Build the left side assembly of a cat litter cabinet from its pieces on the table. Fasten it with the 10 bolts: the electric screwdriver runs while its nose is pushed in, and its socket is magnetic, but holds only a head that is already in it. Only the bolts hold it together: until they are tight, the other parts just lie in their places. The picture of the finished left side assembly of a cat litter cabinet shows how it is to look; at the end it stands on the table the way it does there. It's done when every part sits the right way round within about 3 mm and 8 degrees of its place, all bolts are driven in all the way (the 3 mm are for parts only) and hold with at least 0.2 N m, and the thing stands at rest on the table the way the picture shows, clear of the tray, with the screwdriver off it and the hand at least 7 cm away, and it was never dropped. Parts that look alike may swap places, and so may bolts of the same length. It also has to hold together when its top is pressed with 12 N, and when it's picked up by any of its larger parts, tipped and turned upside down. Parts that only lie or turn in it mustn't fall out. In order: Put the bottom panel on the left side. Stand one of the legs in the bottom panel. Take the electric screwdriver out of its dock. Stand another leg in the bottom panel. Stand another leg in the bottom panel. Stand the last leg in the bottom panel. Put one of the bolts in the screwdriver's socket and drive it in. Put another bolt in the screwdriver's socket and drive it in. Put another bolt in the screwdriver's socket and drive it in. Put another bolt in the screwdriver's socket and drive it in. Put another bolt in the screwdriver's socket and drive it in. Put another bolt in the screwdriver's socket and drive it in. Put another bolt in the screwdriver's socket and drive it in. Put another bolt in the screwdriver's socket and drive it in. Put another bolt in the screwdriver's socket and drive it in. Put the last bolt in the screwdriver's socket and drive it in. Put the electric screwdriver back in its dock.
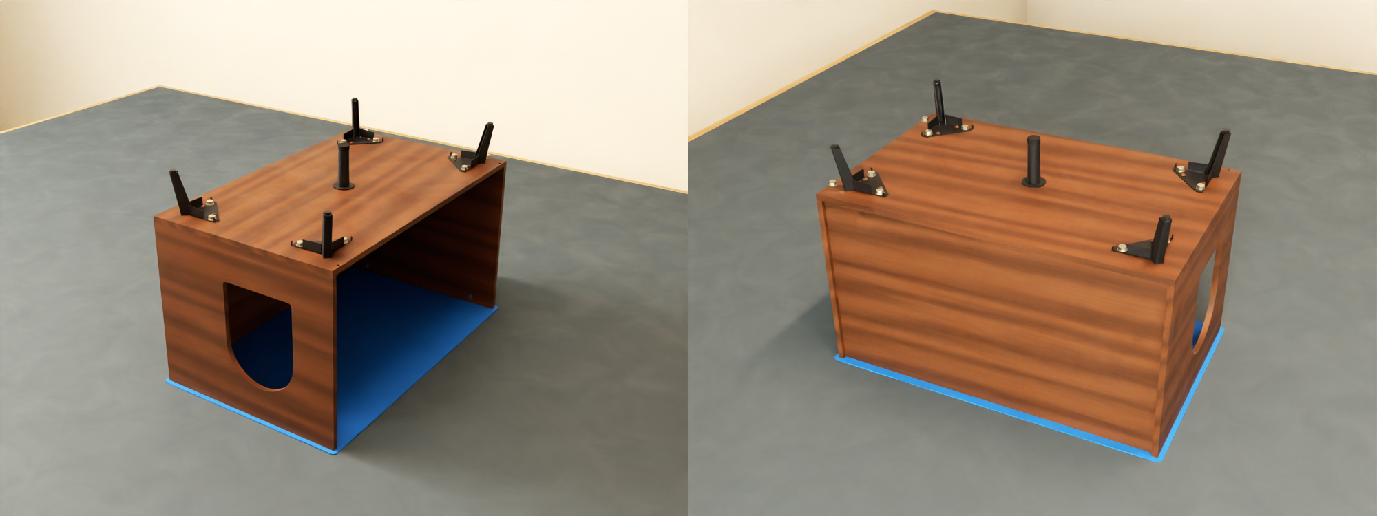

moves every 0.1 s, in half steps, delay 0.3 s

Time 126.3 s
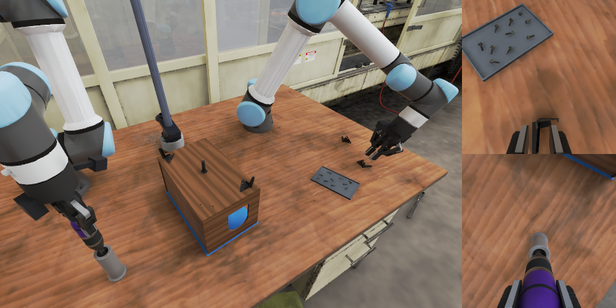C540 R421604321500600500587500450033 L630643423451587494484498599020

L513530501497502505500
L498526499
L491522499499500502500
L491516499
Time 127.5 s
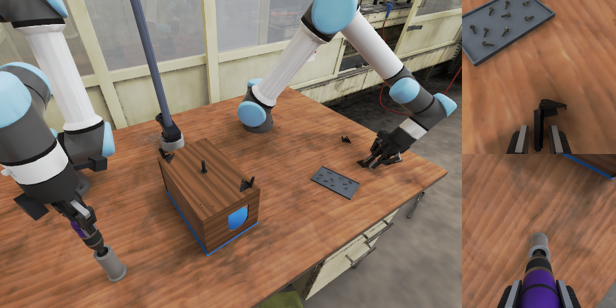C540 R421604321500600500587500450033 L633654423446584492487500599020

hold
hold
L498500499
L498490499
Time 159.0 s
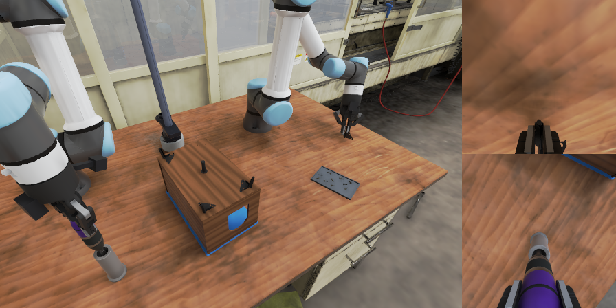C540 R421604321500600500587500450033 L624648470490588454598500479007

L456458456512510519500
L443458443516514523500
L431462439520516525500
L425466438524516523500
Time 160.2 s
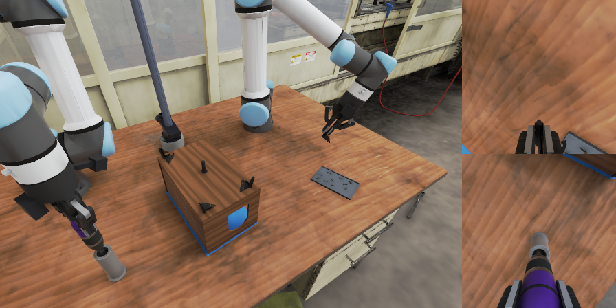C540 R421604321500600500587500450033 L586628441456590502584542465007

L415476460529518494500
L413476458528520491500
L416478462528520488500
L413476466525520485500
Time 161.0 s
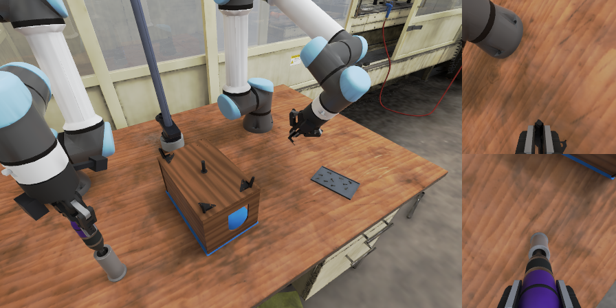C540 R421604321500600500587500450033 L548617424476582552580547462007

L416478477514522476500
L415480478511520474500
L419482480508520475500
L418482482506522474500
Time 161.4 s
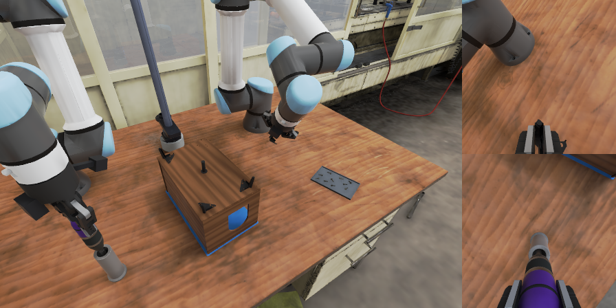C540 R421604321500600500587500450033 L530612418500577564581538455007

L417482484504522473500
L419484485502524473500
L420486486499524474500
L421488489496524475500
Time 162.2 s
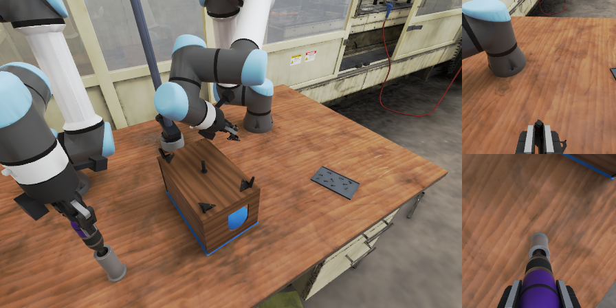C540 R421604321500600500587500450033 L494604411552564557570507429007

L436504499489522482500
L449516500492516486500
L467524501493512492500
L486526501
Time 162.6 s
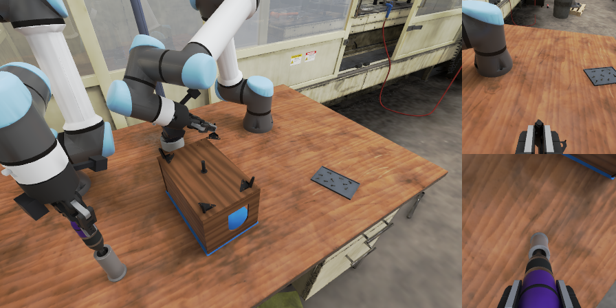C540 R421604321500600500587500450033 L477603411572557541555489417007

L497522501
hold
L500504500
hold
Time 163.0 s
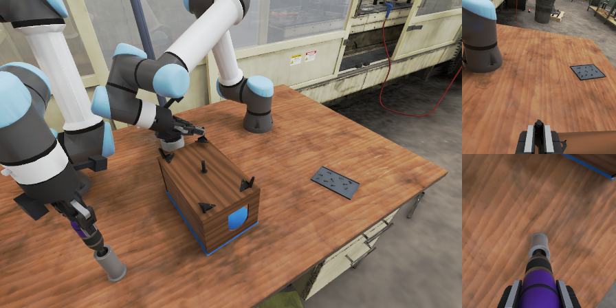C540 R421604321500600500587500450033 L471608411578554533548483414007

L500500500
hold
hold
hold
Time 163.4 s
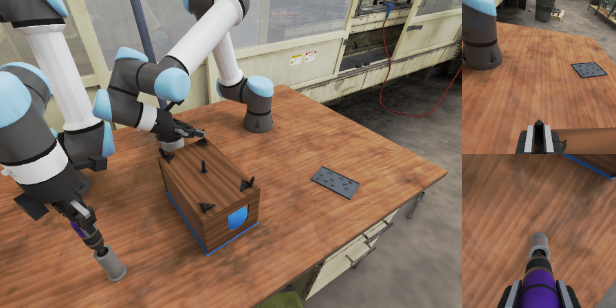C540 R421604321500600500587500450033 L471609411577554533548483414007

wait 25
L500504500
L500508500
L500510500
L500508500
hold
hold
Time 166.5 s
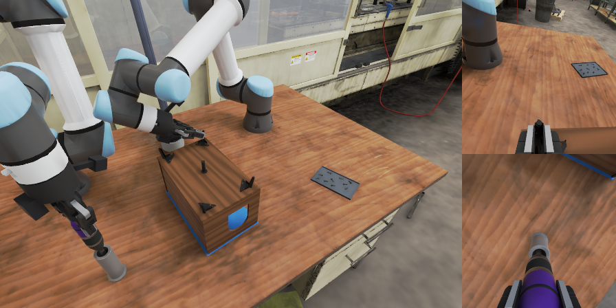C540 R421604321500600500587500450033 L471610411577554533548483414007

hold
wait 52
L500500500498500499515
L500500500498500499512
hold
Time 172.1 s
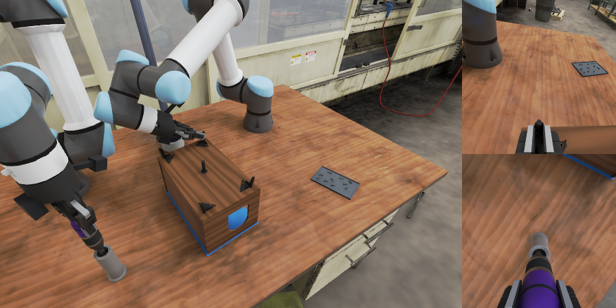C540 R421604321500600500587500450033 L471611411577554533548483414007

hold
L498500499
L489492496
R500496500 L478484490
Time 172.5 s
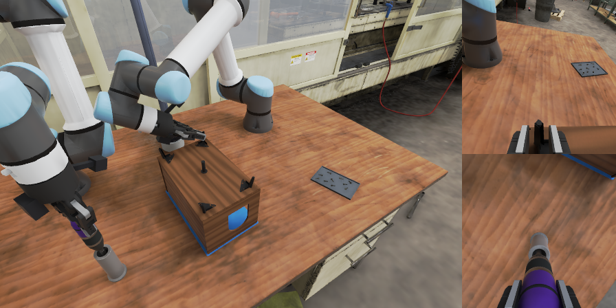C540 R421604321500600500587500450033 L471611411577554533548482414020

R500482500 L479478481497494501500
R500464500 L486478476492488502500
R500448500 L508484475486480504500
R501436498 L530492473482474503489
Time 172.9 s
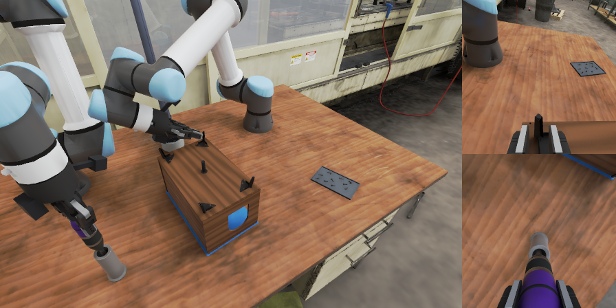C540 R421603321500600500587500450033 L467608409577555533550482415020

R500428500 L546500473479470504500
R500422500 L548504477479468504500
R503420502 L552506479479470504500
R508422507502496501500 L556506479479470504500
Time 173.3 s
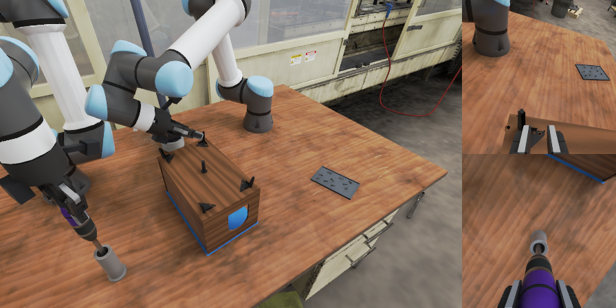C540 R421590321500600500587500450033 L472605403569561539565473429008

R527430525502488501500 L555508481479470504500
R549440547500482500500 L557510482477470503500
R563448562500478500500 L558512483478470501500
R567456567500474500500 L560514484478468501500
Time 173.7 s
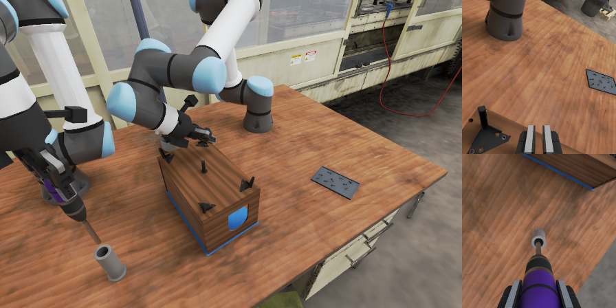C540 R424573323500600500589500454033 L484607399557570544580466451007

R569464568501472498500 L561514487478468501500
R570470571501472498500 L561514487478470501500
R572472572503472499500 L563514488479470500500
R573474573503472499500 L564516489479468500500
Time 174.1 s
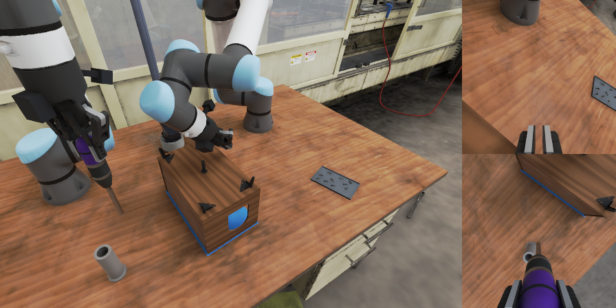C540 R438563337500600499596500471033 L497610395545577544589461477007

R572476572501474498500 L563514491479470500500
R571478574501472498500 L565514492479470500500
R571480574501472498500 L565516492480468498500
R575482574501472498500 L567518493480468498500
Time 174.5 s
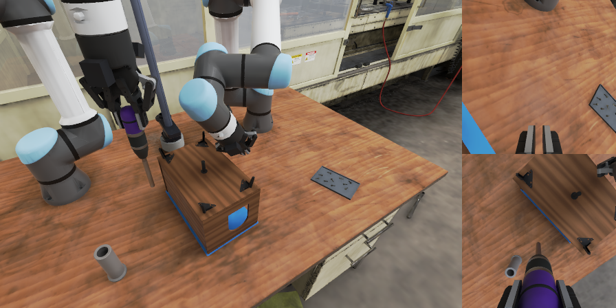C540 R454558353500600500600500491033 L511614393535584542591460505007

R573482573501472498500 L566518494479470497500
R572482575503472499500 L568518495479468497500
R572482575502472501500 L567520497480468498500
R573482573500472500500 L568522498480468498500
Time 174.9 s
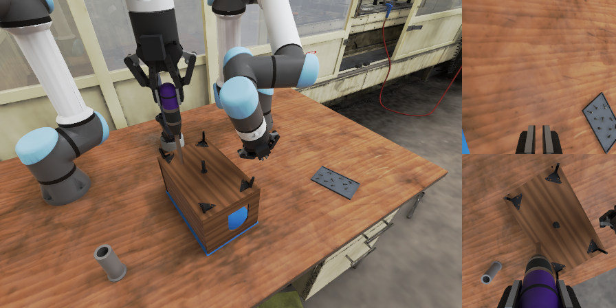C540 R470554369500600500599500513033 L526617391526589536586461532007

R572484572501472498500 L569524501480468495500
R570486571501472498500 L568522503480470495500
R566488566501474498500 L571522502481470496500
R555490557503478499500 L571524502481468496500
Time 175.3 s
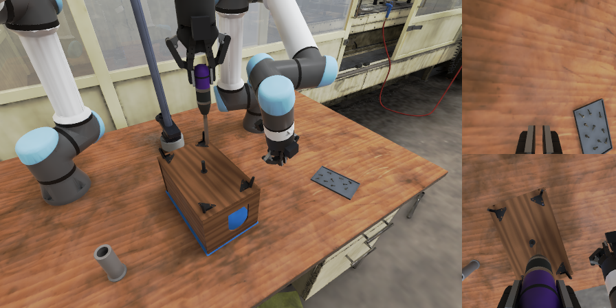C540 R485550385500600500594500533033 L541622390520594529574466558007

R542492543503484499500 L570526504481468493500
R528496531500490500500 L568526507481468493500
R514498515 L569528508482468494500
L571530509481468493500
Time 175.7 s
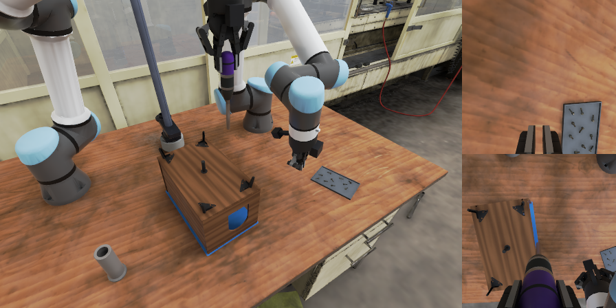C540 R497548398500600501587500549033 L556627391517597520557474578007

R501496498501500498500 L571532509481468493500
L568534510481468493500
L566538513481468493500
L567542516482468492500
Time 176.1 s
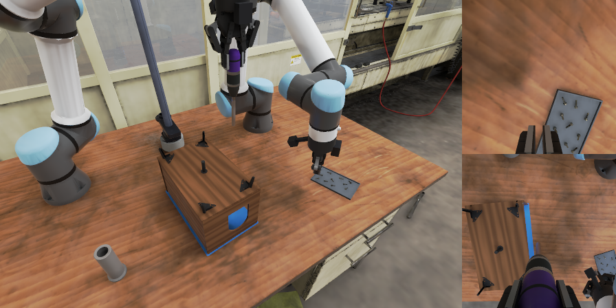C540 R499548400501600500586499550033 L572634392516598511534484593007

L559546514485474494500
L551552511487478495500
L533546508491486495500
L514536504495494497500
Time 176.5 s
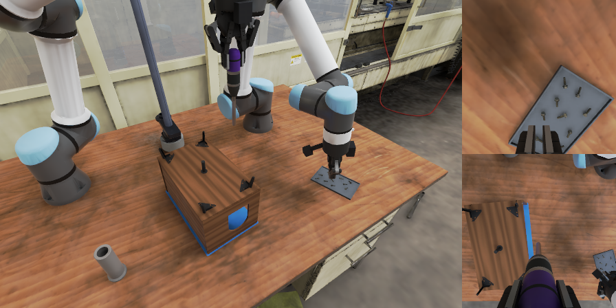C540 R499548399501600501586499550033 L586643395519598502512496599007

L502520501
L500508500
hold
hold
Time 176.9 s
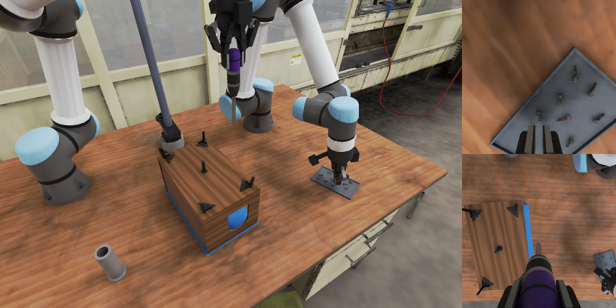C540 R499548399501600501586499550033 L590651396520598499505500600007

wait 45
L500502500
L502506501
L502510501
L500510500
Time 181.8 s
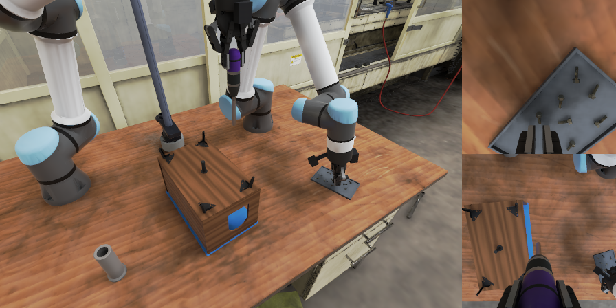C540 R499548399501600501586499550033 L590651396521598499505500600007

L500508500
L500508500
L502506501
hold
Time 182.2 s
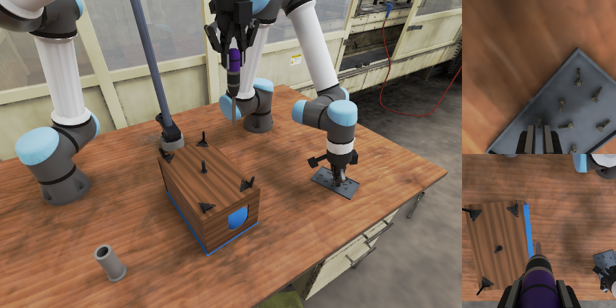C540 R499548399501600501586499550033 L590653396521598499505500600007

hold
hold
hold
hold
hold
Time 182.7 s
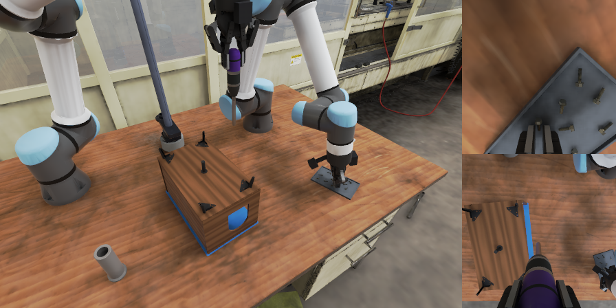C540 R499548399501600501586499550033 L591653396521598499505500600007

hold
hold
L500500500500500500495
L500502500
L500504500500500500494
L500502500
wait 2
L500500500
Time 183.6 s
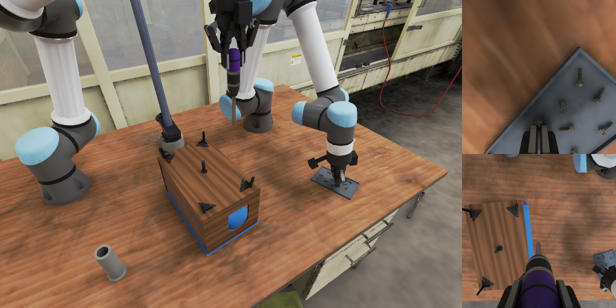C540 R499548399501600501586499550033 L591653396521598499505500600002

L500492500
L500480500
L500474500
L500476500
L500484500
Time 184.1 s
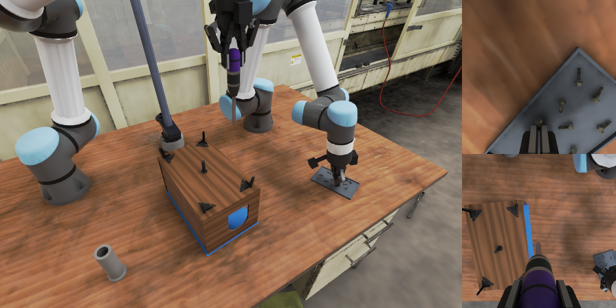C540 R499548399501600501586499550033 L590652396521598499505500600002

hold
hold
hold
hold
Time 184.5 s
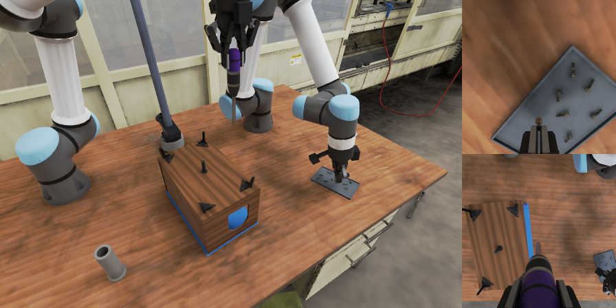C540 R499548399501600501586499550033 L591648396521598499505500600002

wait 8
L500492500
L496478500501500503500
L484462500500498507500
L462450501502498517500
L442446501501500526500
L427446502500500535500
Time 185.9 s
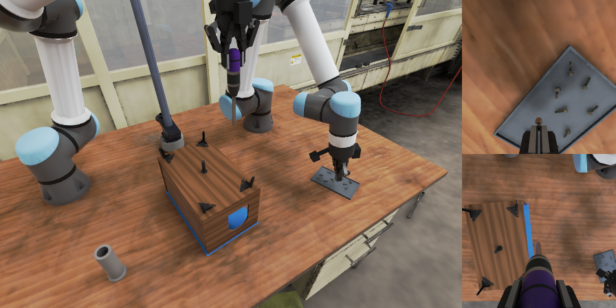C540 R499548399501600501586499550033 L589644396519598499504500600002

L419452504500500539500
L417456503502500540500
L417460500502498540500
L418464501502498540500
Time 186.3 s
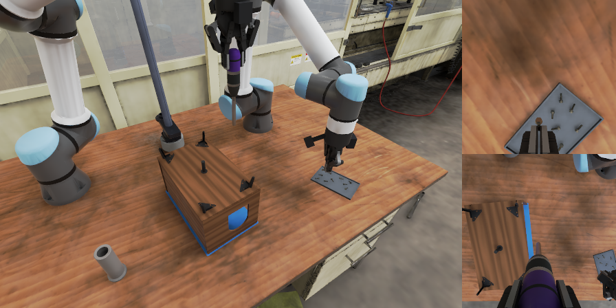C540 R499548399501600501586499550033 L574632397497600499504501600002

L417466503501500542500
L419466504501500542500
L420468502501500542500
L418468501499498541500
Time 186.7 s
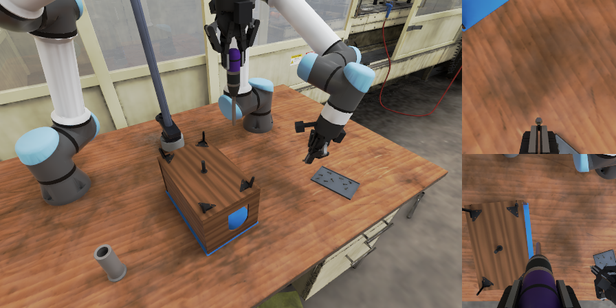C540 R499548399501600501586499550033 L556624398469595500503501600002

L416470502501498542500
L417470503502500540500
L418470501500500539500
L418470501500500539500
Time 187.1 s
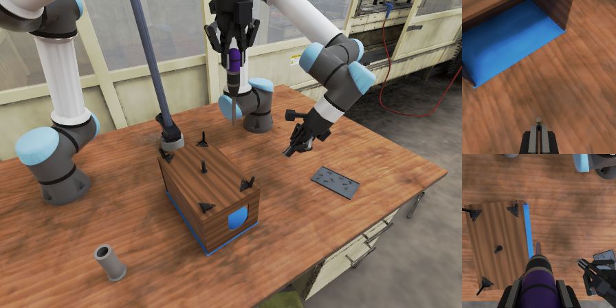C540 R499548399501600501586499550033 L538617398443582500501501600002

L418472501499500541500
L418474501501498542500
L423476501500498539500
L433478503500500535500
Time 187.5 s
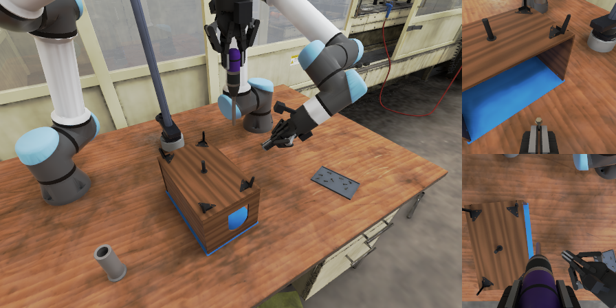C540 R499548399501600501586499550033 L521611399422563500501501600002

L447484504500500528500
L462488501500500521500
L477492500501500514500
hold
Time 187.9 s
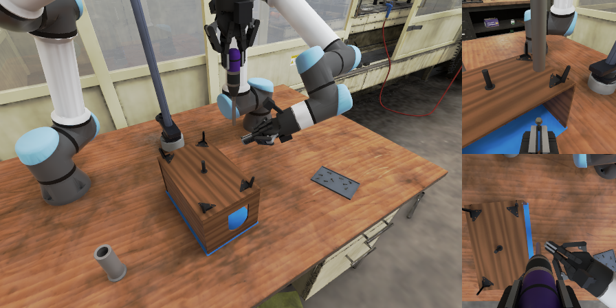C540 R499548399501600500586499550033 L506606400410543500500501600002

hold
hold
hold
hold
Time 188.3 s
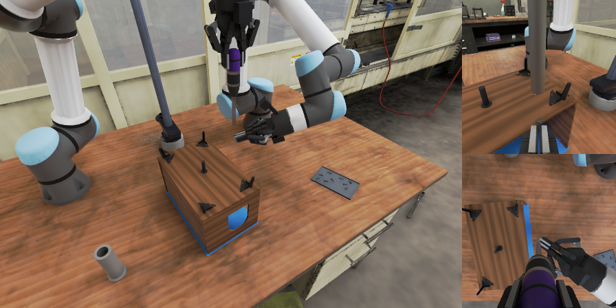C540 R499548399501600501586499550033 L503605400407537500500500600002

hold
hold
hold
L498500499
hold
L500500500
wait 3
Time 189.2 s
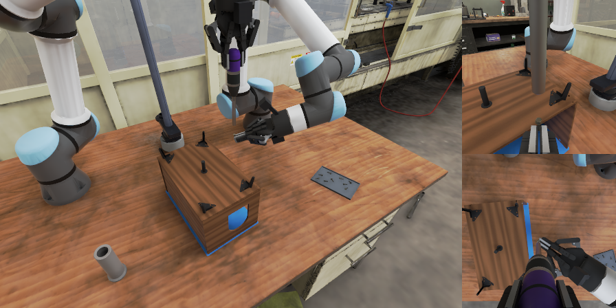C540 R499548399501600501586499550033 L503605400407537500500500600002

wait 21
R500500500500502500500
R500502500500506500500
R500504500500512500500
R500508500500520500500
R500512500500526500500
R500514500500532500500
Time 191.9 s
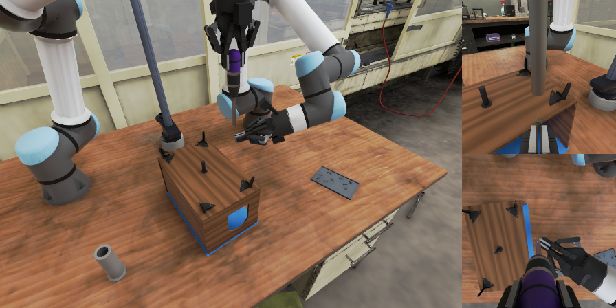C540 R499548399501600501589499546033 L503605400407537500500500600002

R502514501500534500500
R503516499500536500500
R501514498500534500500
R500512500500530500500
